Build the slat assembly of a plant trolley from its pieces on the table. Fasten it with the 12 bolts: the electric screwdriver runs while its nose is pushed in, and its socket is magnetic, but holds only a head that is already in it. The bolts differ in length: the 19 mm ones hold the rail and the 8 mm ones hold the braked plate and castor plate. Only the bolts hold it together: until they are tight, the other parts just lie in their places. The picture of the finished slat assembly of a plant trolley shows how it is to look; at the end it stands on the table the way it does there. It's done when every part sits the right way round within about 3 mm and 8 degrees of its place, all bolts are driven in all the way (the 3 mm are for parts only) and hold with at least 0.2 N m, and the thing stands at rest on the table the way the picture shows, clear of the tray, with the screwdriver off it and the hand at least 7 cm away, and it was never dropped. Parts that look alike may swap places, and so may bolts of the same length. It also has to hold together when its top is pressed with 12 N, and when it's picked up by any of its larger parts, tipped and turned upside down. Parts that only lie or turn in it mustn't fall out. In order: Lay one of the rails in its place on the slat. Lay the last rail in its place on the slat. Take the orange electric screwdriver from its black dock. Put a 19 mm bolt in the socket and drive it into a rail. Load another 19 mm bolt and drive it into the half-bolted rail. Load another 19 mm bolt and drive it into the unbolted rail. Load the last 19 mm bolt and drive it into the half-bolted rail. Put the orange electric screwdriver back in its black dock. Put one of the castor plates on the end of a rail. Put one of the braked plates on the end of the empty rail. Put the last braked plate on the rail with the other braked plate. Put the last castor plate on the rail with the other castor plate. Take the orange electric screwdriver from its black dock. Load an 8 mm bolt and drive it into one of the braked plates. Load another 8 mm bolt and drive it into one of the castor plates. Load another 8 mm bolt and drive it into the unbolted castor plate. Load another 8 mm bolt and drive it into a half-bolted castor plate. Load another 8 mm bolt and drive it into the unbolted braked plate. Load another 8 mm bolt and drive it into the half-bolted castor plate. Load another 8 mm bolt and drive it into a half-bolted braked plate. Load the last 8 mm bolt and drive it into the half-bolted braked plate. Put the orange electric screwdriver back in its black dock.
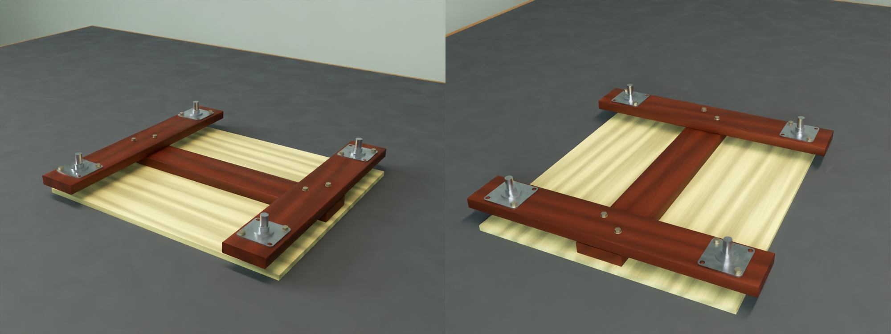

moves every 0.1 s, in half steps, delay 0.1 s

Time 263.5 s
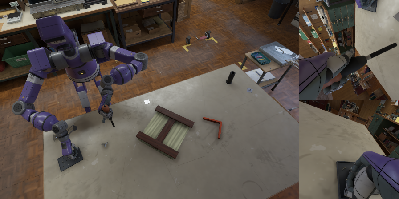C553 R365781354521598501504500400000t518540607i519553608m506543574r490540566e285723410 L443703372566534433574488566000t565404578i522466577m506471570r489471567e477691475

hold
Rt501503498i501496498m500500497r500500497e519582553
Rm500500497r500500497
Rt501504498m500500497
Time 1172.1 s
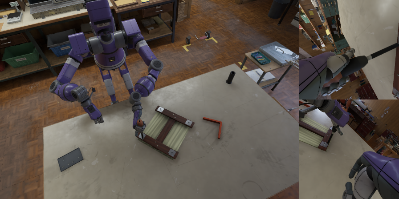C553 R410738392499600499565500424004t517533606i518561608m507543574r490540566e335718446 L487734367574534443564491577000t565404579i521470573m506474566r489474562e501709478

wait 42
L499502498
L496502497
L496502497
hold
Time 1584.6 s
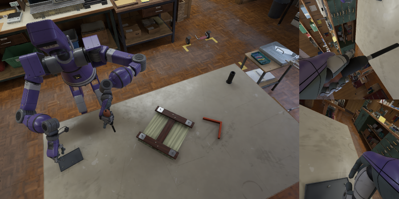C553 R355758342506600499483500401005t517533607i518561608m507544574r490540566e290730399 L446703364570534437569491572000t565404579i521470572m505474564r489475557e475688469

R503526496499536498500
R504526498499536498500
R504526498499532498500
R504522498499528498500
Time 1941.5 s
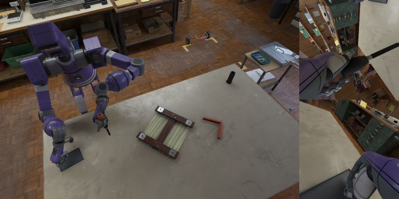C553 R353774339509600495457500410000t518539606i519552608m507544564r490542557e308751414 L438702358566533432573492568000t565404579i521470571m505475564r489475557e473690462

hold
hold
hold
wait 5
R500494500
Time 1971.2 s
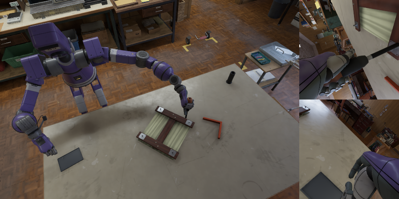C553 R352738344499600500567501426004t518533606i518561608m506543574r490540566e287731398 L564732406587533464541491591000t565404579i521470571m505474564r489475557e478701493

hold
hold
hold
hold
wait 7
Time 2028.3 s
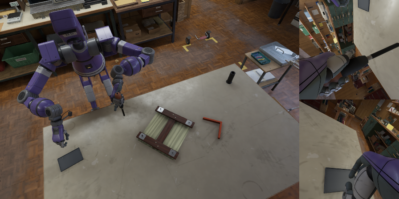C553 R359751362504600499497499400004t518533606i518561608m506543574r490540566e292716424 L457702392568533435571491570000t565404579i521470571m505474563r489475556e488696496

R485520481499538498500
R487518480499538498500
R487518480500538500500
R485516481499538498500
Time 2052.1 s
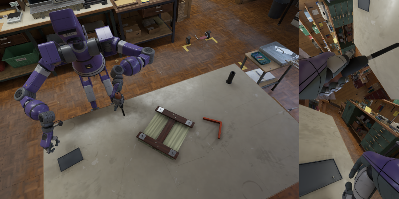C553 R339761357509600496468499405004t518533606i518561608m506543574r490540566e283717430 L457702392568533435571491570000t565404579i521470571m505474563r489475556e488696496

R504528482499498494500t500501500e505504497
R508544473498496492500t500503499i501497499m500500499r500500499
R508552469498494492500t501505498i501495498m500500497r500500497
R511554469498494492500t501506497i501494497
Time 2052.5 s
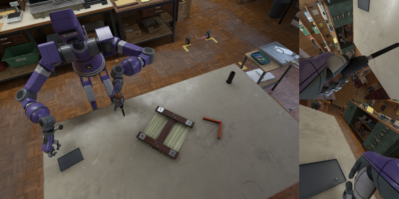C553 R340768352513599496471500404001t518535606i519559607m506543574r490540566e284718430 L457702392568533435571491570000t565404579i521470571m505474563r489475556e488696496

R508546476498496492500t500504498m500500497r500500497
R505534484497496495500t500504499i500497499m500500497r500500497
R503524489496498497500i500498500m500500497r500500497
R502520495t500503500i500498500m500500497r500500497
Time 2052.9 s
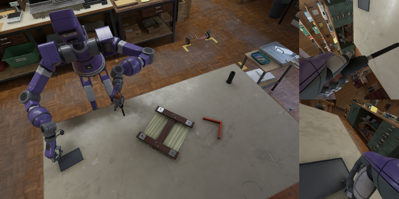C553 R342777348518598496474500403000t518540603i519554605m507543570r490541561e288722430 L457702392568533435571491570000t565404579i521470571m505474563r489475556e488696496

R502516499499500498500t500503499i500497499m500500497r500501497
R502512499t500504499i500496499m500500497
R504508498m500500497r500501497
R508504498i501496499m500500497r500501498
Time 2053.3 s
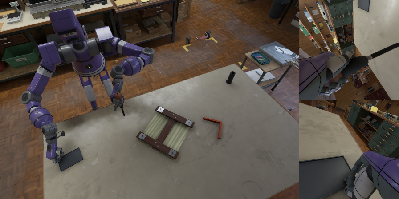C553 R342780347518598495474500403000t518541604i519553606m507543566r490541558e289724430 L457702392568533435571491570000t565404579i521470571m505474563r489475556e488696496

R512500498t501505498i501495498m500501498
R512500498r500501499
R512500496m500501499
R510500497m500501499
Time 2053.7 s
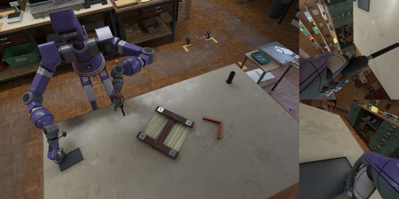C553 R345780346519598495474500403000t518541605i519553607m507544563r490543556e291724429 L457702392568533435571491570000t565404579i521470571m505474563r489475556e488696496

R510500497i501495497
R512500498
R512500498
R512500498
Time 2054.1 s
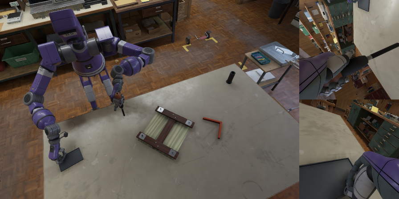C553 R347780346518598495474500403000t518541605i520553607m507545562r490543556e293725429 L457702392568533435571491570000t565404579i521470571m505474563r489475556e488696496

R511500499
R510500497
R510500497
R512500496
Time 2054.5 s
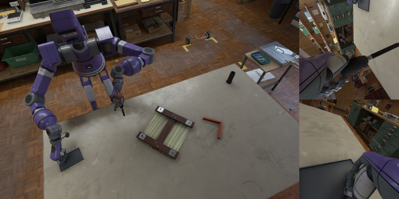C553 R349780345518598495474500403000t518541605i520553607m507545562r490543556e295726428 L457702392568533435571491570000t565404579i521470571m505474563r489475556e488696496

R512500496
R512500498
R509496500
R504490500
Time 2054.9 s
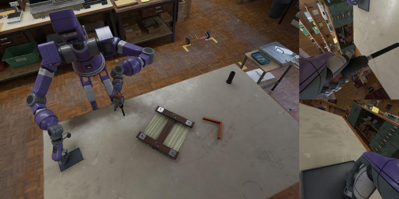C553 R352780345518598495474500403000t518541605i520553607m507545562r490543556e298726427 L457702392568533435571491570000t565404579i521470571m505474563r489475556e488696496

R502484499
R497484499
R494486501501502502500t500504498i500496498m500500501r500500501
R492488502501506502500t500499500i500502500m500499505r500498505
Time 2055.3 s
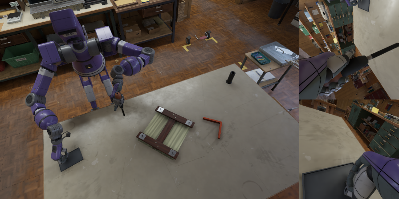C553 R352777344518598495474500403000t518541605i520553607m507545562r490543556e298725427 L457702392568533435571491570000t565404579i521470571m505474563r489475556e488696496

R488486504502510504500t500493502i499507501m500499509r500498508
R483480507502516508500t500491503i499508501m500499506r500500507e498486492
R481476508503518510500t500493501m499500506r500499506
R484476508504516507500m500499504
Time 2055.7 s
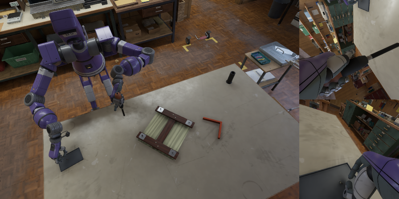C553 R349774345514599494465500406002t518535607i518560608m507544570r490541564e297724426 L457702392568533435571491570000t565404579i521470571m505474563r489475556e488696496

R488482507503512505500
R490488503502508504500m500500502
R494494501502504504500
hold
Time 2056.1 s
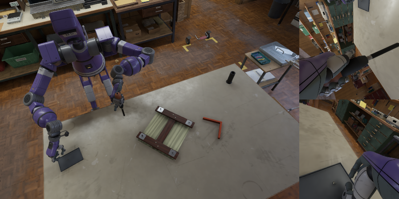C553 R346770347510599495458500409004t518533606i518561608m506543574r490540566e297722425 L457702392568533435571491570000t565404579i521470571m505474563r489475556e488696496

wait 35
Ri500499501
Rt500504495i499496507
Rt501507490i499492514
Rt502510479i499488514
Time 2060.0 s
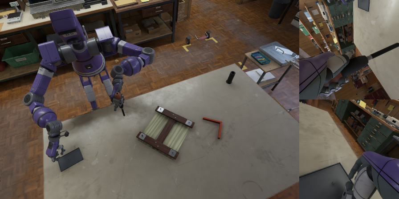C553 R346770347509599496458500409002t518535604i517560613m506543574r490540566e297722425 L457702392568533435571491570000t565404579i521470571m505474563r489475556e488696496

Rt502507482i499494509
Rt502504488i500493501
Rt501502493
Ri501496499
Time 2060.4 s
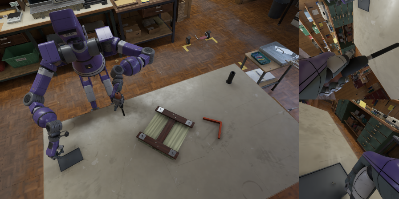C553 R346770347509599496458500409000t520544584i517550625m506543574r490540566e297722425 L457702392568533435571491570000t565404579i521470571m505474563r489475556e488696496

Ri501496499
Rt500500498i500498499
Ri499500500
Ri500502501
Ri500500501
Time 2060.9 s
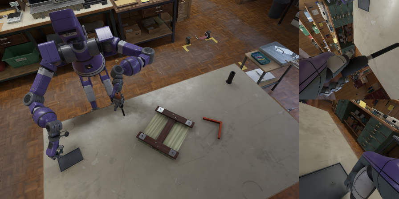C553 R346770347509599496458500409000t521545581i517546624m506543574r490540566e297722425 L457702392568533435571491570000t565404579i521470571m505474563r489475556e488696496

Ri500499500
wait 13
R507504496
R517508489
R525510482
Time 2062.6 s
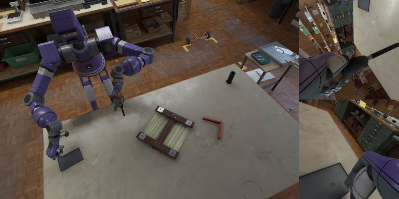C553 R346771346509599496458500409000t521544580i517547624m506543574r490540566e298722424 L457702392568533435571491570000t565404579i521470571m505474563r489475556e488696496

R529514478
R523516483
R513514491
R505512497
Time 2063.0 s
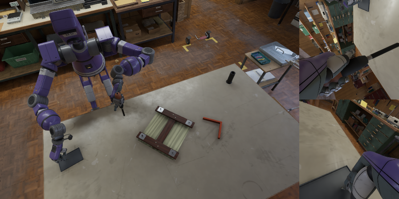C553 R352773342509599496458500409000t521544580i517547624m506543574r490540566e305723422 L458702392568533435571491570000t565404579i521470571m505474563r489475556e488696496

R502514499
R501512502
R500508504
R501502506
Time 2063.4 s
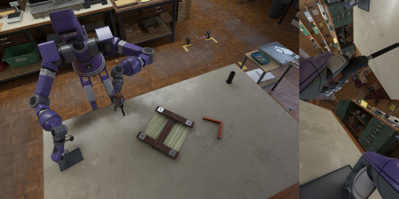C553 R352776342509599496458500409000t521544580i517547624m506543574r490540566e306724422 L457702392568533435571491570000t565404579i521470571m505474563r489475556e488696496

R502500508
R504500507
R504500507
R504500507
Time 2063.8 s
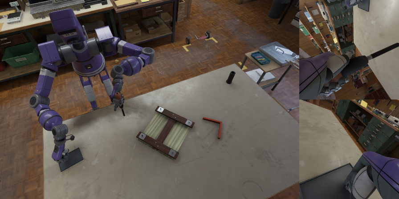C553 R353776343509599496458500409000t521544580i517547624m506543574r490540566e306725423 L457702392568533435571491570000t565404579i521470571m505474563r489475556e488696496

R502500508
R502500508
R501500506
R499500507
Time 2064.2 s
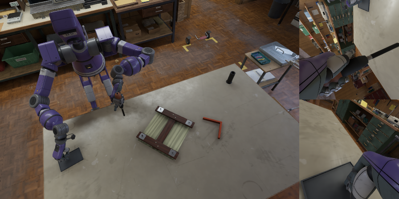C553 R354776345509599496458500409000t521544580i517547624m506543574r490540566e305725423 L457702392568533435571491570000t565404579i521470571m505474563r489475556e488696496

R499498507
R497498508
R497500508
R497500508
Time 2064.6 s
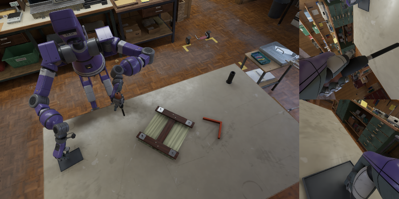C553 R353776347509599496458500409000t521544580i517547624m506543574r490540566e304725424 L457702392568533435571491570000t565404579i521470571m505474563r489475556e488696496

R497500508
R497500508
R497500506
R494500505
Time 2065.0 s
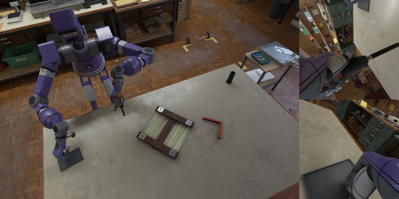C553 R353776348509599495458500409000t521544580i517547624m506543574r490540566e303726425 L457702392568533435571491570000t565404579i521470571m505474563r489475556e488696496

R494500505
R494500505
R493500504
R493500504
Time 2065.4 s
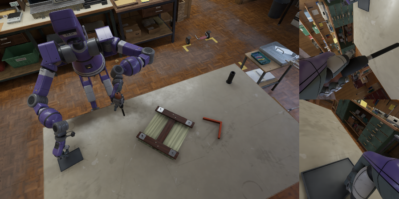C553 R352776349509599495458500409000t521544580i517547624m506543574r490540566e301726425 L457702392568533435571491570000t565404579i521470571m505474563r489475556e488696496

R495500503
R493500504
R492500502
R491498500
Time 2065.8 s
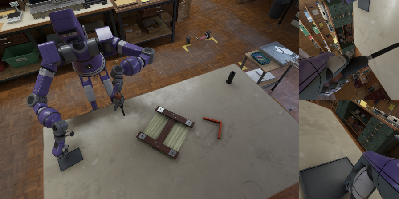C553 R351776350509599495458500409000t521544580i517547624m506543574r490540566e300726426 L457702392568533435571491570000t565404579i521470571m505474563r489475556e488696496

R491498500
R491500500
R493500499
R493500499
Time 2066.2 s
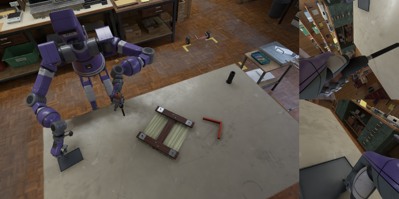C553 R348776350509599496458500409000t521544580i517547624m506543574r490540566e298725426 L457702392568533435571491570000t565404579i521470571m505474563r489475556e488696496

R495500498
R498496501
R501490502
R502486504
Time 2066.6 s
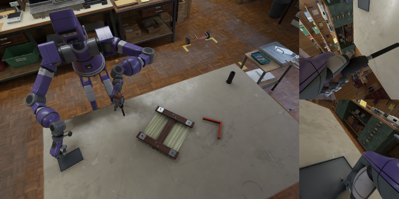C553 R347776350509599496458500409000t521544580i517547624m506543574r490540566e297725427 L457702392568533435571491570000t565404579i521470571m505474563r489475556e488696496

R501484502
R496486500500502500500
R489490497500506500500e494490497
R482490496500510500500
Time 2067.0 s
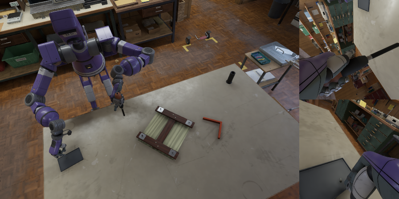C553 R347773350509599495457500410000t521544580i517547624m506543574r490540566e297724426 L457702392568533435571491570000t565404579i521470571m505474563r489475556e488696496

R479486495500512500500
R482486496500510500500
R487492498
R493496499500502500500
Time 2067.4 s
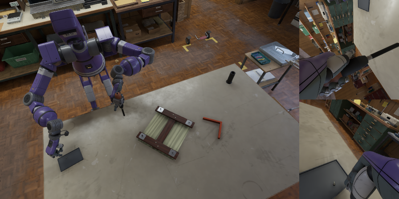C553 R344771349509599495451500413000t521544580i517547624m506543574r490540566e296723426 L457702392568533435571491570000t565404579i521470571m505474563r489475556e488696496

hold
hold
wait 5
Ri500501500
Rt500500505i499506502
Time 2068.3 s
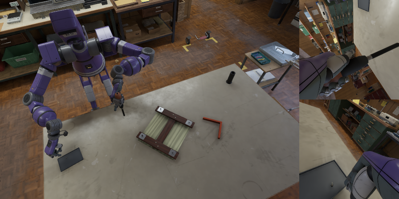C553 R343770349509599495450500414000t521544580i517547624m506543574r490540566e295722426 L457702392568533435571491570000t565404579i521470571m505474563r489475556e488696496

Rt499495525i498524505
Rt496473542i497543503
Rt495449537i499544499
Rt496452519i500535495
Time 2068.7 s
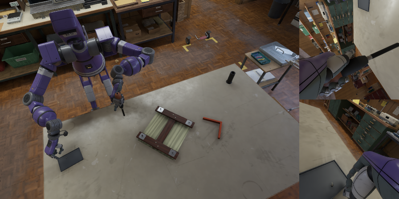C553 R343770349509599495450500414015t518532614i515579629m506543574r490540566e295722426 L457702392568533435571491570000t565404579i521470571m505474563r489475556e488696496

Rt498468502
Rt499487497
hold
Ri500501500
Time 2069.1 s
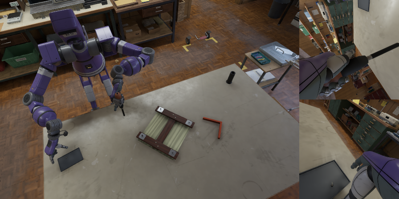C553 R343770349509599495450500414070t515489623i515605624m506543574r490540566e295722426 L457702392568533435571491570000t565404579i521470571m505474563r489475556e488696496

Rt500499500
hold
Rt500507502i500498501
Rt500513501i500493501
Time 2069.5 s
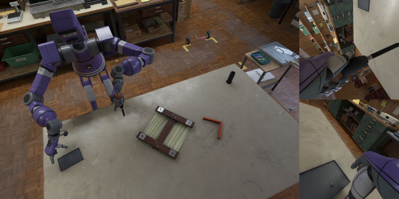C553 R343770349509599495450500414071t515488623i515605624m506543574r490540566e295722426 L457702392568533435571491570000t565404579i521470571m505474563r489475556e488696496

Rt500511501i500488501
Rt500509499i500488500
Rt500508495i500487492
Rt500511488i500487485
